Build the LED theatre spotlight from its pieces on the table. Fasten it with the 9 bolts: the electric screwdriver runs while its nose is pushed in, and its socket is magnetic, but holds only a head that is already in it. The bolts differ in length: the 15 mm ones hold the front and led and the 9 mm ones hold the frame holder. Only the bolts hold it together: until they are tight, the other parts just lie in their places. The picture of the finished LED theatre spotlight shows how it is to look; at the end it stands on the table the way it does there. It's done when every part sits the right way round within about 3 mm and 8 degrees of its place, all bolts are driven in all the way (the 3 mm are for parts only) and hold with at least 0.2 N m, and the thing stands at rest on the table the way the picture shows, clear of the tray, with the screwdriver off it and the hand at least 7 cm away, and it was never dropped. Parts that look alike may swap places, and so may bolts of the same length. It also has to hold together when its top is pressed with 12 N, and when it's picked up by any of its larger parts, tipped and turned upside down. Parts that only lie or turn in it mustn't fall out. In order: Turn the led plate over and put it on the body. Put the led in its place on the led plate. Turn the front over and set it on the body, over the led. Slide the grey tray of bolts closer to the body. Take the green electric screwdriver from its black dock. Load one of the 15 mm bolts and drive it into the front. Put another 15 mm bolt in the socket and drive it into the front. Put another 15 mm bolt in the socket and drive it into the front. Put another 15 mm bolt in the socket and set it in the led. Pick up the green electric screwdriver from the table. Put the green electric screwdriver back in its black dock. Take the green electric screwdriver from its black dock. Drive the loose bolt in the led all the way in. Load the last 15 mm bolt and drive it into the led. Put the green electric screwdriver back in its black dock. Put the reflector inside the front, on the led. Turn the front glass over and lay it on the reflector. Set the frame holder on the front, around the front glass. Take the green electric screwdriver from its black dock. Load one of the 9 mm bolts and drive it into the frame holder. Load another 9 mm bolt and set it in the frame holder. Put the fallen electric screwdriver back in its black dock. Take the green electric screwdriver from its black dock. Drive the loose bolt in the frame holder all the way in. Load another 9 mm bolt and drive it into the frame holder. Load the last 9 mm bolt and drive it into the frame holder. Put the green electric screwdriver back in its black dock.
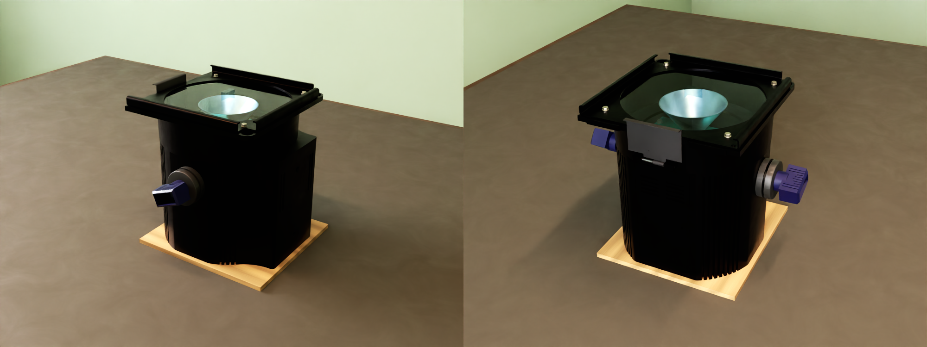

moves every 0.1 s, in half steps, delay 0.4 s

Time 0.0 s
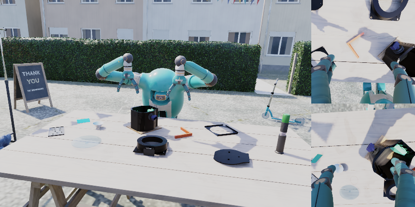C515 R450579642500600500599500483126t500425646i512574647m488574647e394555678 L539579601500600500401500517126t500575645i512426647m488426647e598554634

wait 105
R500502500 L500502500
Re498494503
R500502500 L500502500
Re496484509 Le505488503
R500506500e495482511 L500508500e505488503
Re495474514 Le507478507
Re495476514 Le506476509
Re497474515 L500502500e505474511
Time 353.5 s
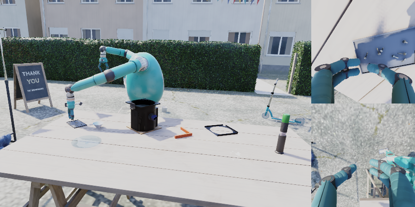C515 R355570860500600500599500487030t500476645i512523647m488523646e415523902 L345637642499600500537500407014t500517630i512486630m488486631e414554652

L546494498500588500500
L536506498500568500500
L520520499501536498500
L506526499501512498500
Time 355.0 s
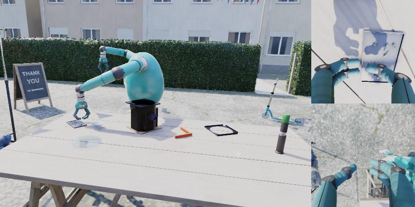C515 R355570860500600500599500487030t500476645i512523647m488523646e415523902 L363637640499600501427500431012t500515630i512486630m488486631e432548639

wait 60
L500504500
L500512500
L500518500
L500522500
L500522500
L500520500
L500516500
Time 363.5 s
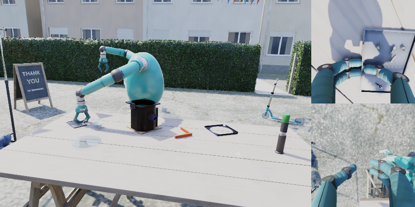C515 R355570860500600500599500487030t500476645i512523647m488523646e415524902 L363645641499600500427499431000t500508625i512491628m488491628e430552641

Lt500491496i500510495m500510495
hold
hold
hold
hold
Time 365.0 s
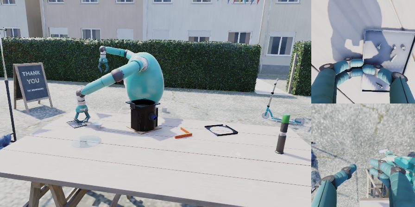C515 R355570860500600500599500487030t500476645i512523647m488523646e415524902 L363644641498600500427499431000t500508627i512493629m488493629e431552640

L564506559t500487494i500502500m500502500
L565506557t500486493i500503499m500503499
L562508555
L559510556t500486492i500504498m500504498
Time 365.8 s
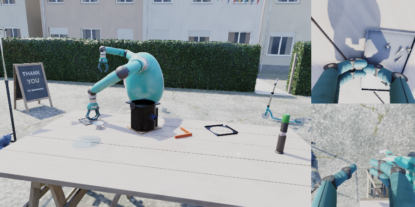C515 R355570860500600500599500487030t500476645i512523647m488523646e415524902 L381644657497600499427498431000t500509628i512499626m488500627e442545635

L551510543
L540510533t500485491i500504497
L530510523
L520510514
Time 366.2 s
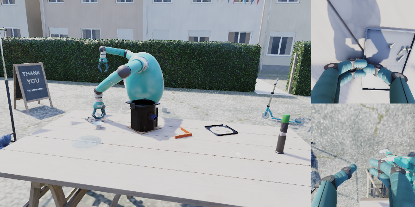C515 R355570860500600500599500487030t500476645i512523647m488523646e415524902 L390644666498600500427498431000t500509629i512500627m488500627e445544634

hold
L511510508i500505497m500505497
hold
hold
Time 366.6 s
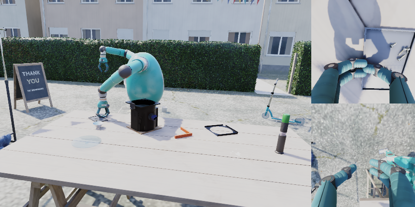C515 R355570860500600500599500487030t500476645i512523647m488523646e415524902 L396644672498600500427498431000t500508629i512500627m488500627e446544634

hold
hold
hold
hold
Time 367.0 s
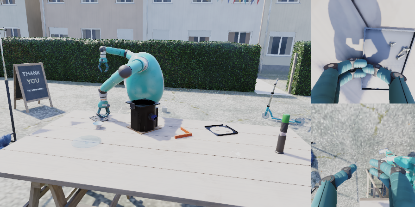C515 R355570860500600500599500487030t500476645i512523647m488523646e415524902 L396644672498600500427499431000t500507628i512499627m488500627e446544634

L503510502t500488492
L498510499
L497516498t500491493i500504498m500503498
Lt500500498i500497501m500496501
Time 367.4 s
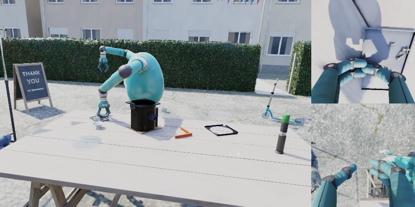C515 R355570860500600500599500487030t500476645i512523647m488523646e415524902 L397644673498600500427499431000t500506628i512499627m488500627e446544634

L498514499t500509502i500489504m500489504
Lt500511503i500488505m500488504
Li500486506m500485506
Li500486507m500485507
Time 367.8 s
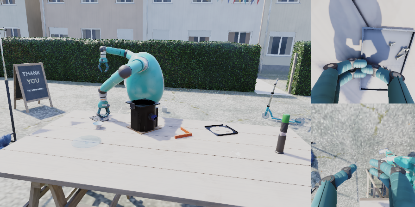C515 R355570860500600500599500487030t500476645i512523647m488523646e415524902 L396644672499600500427499431000t500504627i512499626m488500626e446544634

Lt500504502i500485508m500485508
Li500485509m500485508
Li500485509m500484509
Li500484510m500483509
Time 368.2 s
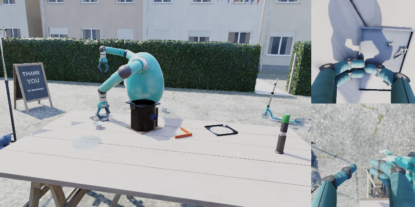C515 R355570860500600500599500487030t500476645i512523647m488523646e415524902 L395644672499600500427499431001t500512628i512494625m488494625e446544634

Lt500502501i500483509m500483509
Li500482510m500482509
Li500482510m500481509
Lt500500501i500481510m500481509
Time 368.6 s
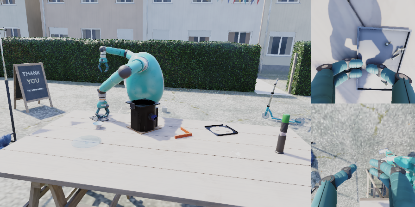C515 R355570860500600500599500487030t500476645i512523647m488523646e415524902 L395644671498600500427499431007t500515629i512491627m488491627e446544634

Lt500499499i500481510m500480509
Li500480510m500480509
Lt500499499i500480510m500480509
Lt500499500i500480511m500479510
Li500479510
Li500479510m500479509
Li500479510m500479509
Lm500478509
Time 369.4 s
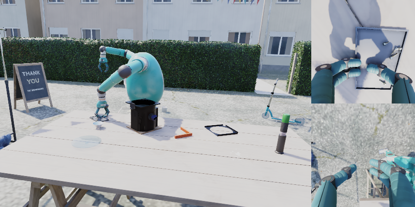C515 R355570860500600500599500487030t500476645i512523647m488523646e415524902 L394643670498600500427499431010t500516629i512488629m488488629e446544634

Li500478510
hold
hold
Lm500478509
hold
Li500478509m500477508
Li500477509
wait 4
Li500478509
hold
hold
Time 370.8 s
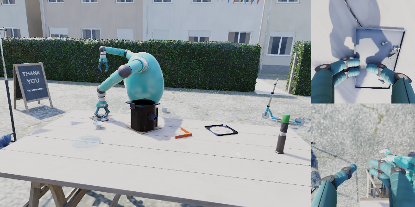C515 R355570860500600500599500487030t500476645i512523647m488523646e415524902 L394643670498600500427499431012t500515629i512486631m488486631e446543634

hold
hold
hold
hold
hold
hold
hold
hold
hold
hold
hold
hold
Lm500478507
hold
hold
hold
hold
hold
hold
hold
hold
Lm500479507
Li500479509
hold
hold
hold
hold
hold
hold
hold
hold
hold
hold
hold
hold
Lm500480507
hold
hold
hold
Li500480510
hold
hold
hold
Li500480509
hold
hold
hold
Lm500480506
hold
hold
hold
hold
hold
hold
hold
hold
hold
hold
Lm500481506
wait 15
Lm500481507
hold
hold
hold
hold
hold
hold
hold
hold
hold
hold
hold
hold
hold
hold
Li500481509
hold
Lm500482506
hold
hold
hold
hold
hold
hold
hold
hold
Rt500499500 Lm500482507
Rt500492503i500507503m500508503
Rt500479505i500524504m500521504
Rt500460503i500535503m500538503
Rt500458498i500542498m500539499
Rt500472496i500530496
Rt500484495i500517496m500517496
hold
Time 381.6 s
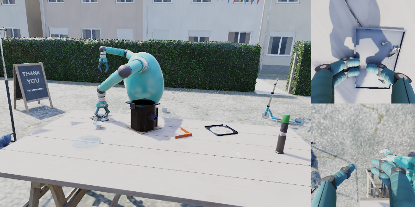C515 R355570860500600500599500487046t500468648i512531649m488531649e415524902 L394643670498600500427499431012t500515629i512486631m488486631e446543634

hold
Rt500499499
Rt500501500
hold
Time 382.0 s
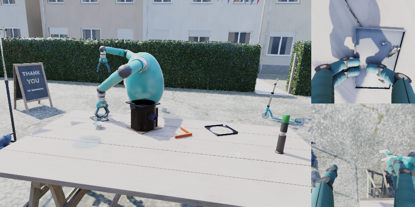C515 R355570860500600500599500487126t500427647i512572648m488569648e415524902 L394643670498600500427499431012t500515629i512486631m488486631e446543634

hold
hold
L519520518
L519510518
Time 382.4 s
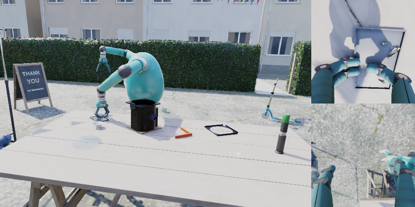C515 R355570860500600500599500487126t500425645i512574647m488573647e415524902 L394643670498600500427499431012t500515629i512486631m488486631e446543634

L519498518
L510484507m500490504
L499460502i500502499m500510496
L498448499i500514493m500515494
L500450500i500516492
L502470501m500507497
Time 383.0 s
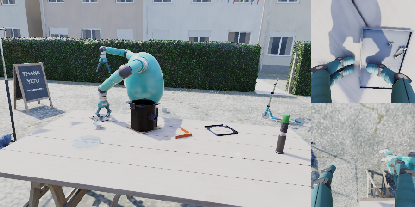C515 R355570860500600500599500487126t500425645i512574647m488573647e415524902 L396642673500600501427500431027t500515629i512471638m488471637e446543634

hold
Li500502499
hold
hold
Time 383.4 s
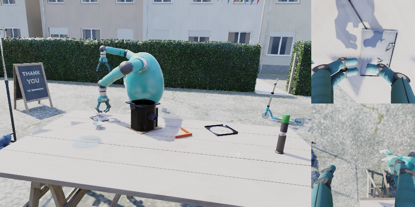C515 R355569860500600500599500487126t500425645i512574647m488573647e415523902 L396631673498600500427499431015t500515629i512483632m488484632e448537633

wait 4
Lt500507507i500494506m500493506
Lt500523516i500475516m500475516
Lt500546517i500459517m500459517
Lt500547509i500453509m500453509
Lt500536500
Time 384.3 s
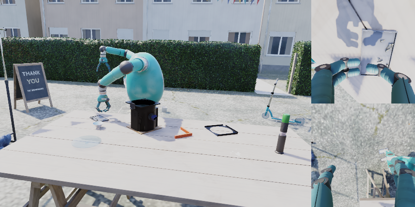C515 R355570860500600500599500487126t500425645i512574647m488573647e415523902 L396631673499600501427500431012t500515630i512485631m488486631e449536633

Lt500519497i500483498m500482498
Lt500509498i500490498m500490498
Lt500504499
Lt500501500
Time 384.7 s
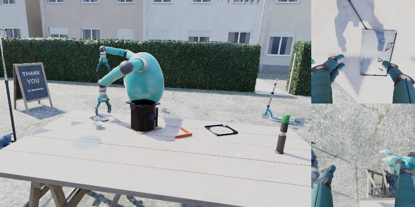C515 R355570860500600500599500487126t500425645i512574647m488573647e415523902 L396631673499600501427500431104t500562648i512441649m488440649e449536633

hold
hold
hold
hold
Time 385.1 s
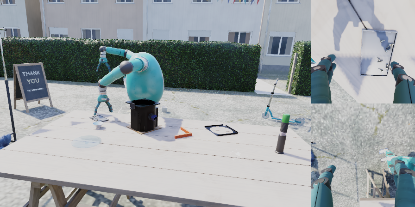C515 R355570860500600500599500487126t500425645i512574647m488573647e415523902 L396631673499600501427500431126t500575645i512427647m488427647e449536633

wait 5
Rt500503500i500498499m500498499 Lt500498500i500503500m500502500
Rt500511500i500490499m500490499 L505500489500492497500t500489500i500511500m500511500
Rt500512500i500489500m500489500 L508498474501482496500t500488500i500512500m500512500
Rt500511500i500489500m500488500 L511482449500466497500t500490499i500511499m500511499
Rt500508500i500489500m500488500 L509460424498448499500t500493499i500511499m500510499
Rt500506500i500489500m500488500 L510446412500438500500t500494500i500511500m500511500
Rt500505500i500489500m500488500 L510444409500436500500t500494500i500513500m500512500
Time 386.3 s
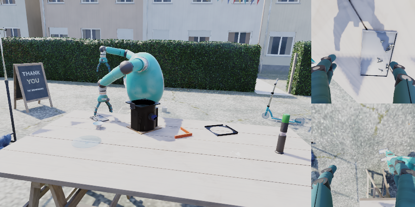C515 R355570860500600500599500487126t500427646i512572647m488572647e415524902 L396631672499600501428500431126t500574646i512429647m488428647e449536633

Rt500505499i500489499m500488497 L510444409498436499500t500494500i500513500m500512500
Rt500507500i500489495m500488493 L510444409498436499500t500492500i500512500m500512500
Rt500508500i500488490m500487487 L510444409500436500500t500492500i500505500m500512500
Rt500509499i500487485m500488487 L509444406500436500500t500491500i500505500m500505500
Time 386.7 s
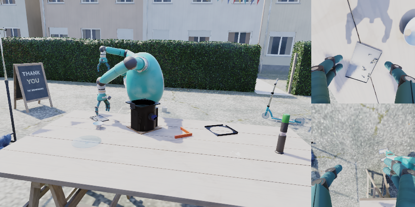C515 R355570860500600500599500487095t500442646i512555647m488554647e415523902 L398624657501600501457501410096t500559645i512446646m488445646e457526632

Rt500509495i500488489m500489491 L509446406498436499500t500491500i500505500m500505500
Rt500509492i500489494m500490496 L509446406498436499500t500491500
Rt500509489i500490498m500491499 L507446405498436499500t500500499i500501500m500501500
Rt500512488i500488499m500487499 L507448405498436499500t500494499i500507499m500507499
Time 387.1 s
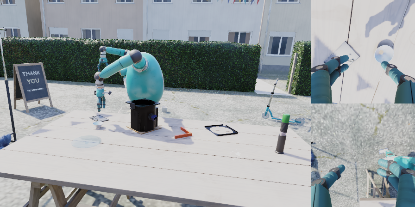C515 R355570860500600500599500487072t500449646i512540642m488538640e415524902 L400612637501600501505500400074t500551646i512459646m488459647e465516634

Rt500510492i500487500m500488500 L506448407498436499500t500485498i500513498m500513498
Rt500508496i500495500m500495500 L506448407498436499500t500479497i500516497m500516497
Rt500506499i500495500m500496500 L507448410498436499500t500500501i500495501m500495501
Rt500505500 L506446411497438500500i500490502
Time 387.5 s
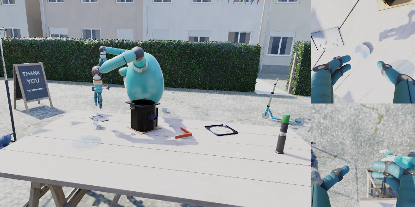C515 R355570860500600500599500487046t500462638i512526631m488525631e415524902 L403599616501600500552500414061t500542645i512463646m488463647e468512635

Rt500510500 L506446411497438500500
Rt500503499i500499499 L506450414498440499500e447528495
Rt500506497i500495498m500495498 L508462432498450499500
Rt500509495i500491496m500492496 L504472456497466498500
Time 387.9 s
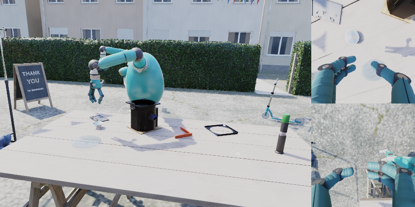C515 R355570860500600500599500487025t500473630i512516631m488515631e415524902 L404588596501600501586499449035t500527644i512475645m488475645e465514635

Rt500512494i500490495m500490495 L506484477497484498500
Rt500509497i500494497m500494497
Rt500499504i500507503m500506503
L498502499500500500500
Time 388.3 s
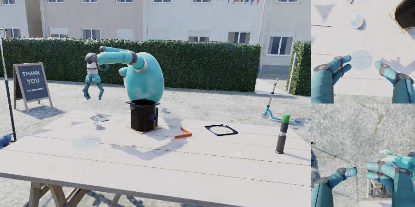C515 R355570860500600500599500487016t500480629i512513630m488513630e415524902 L405577579501600501599499489055t500537646i512465647m488464647e455520634

hold
hold
Ri500501501
hold
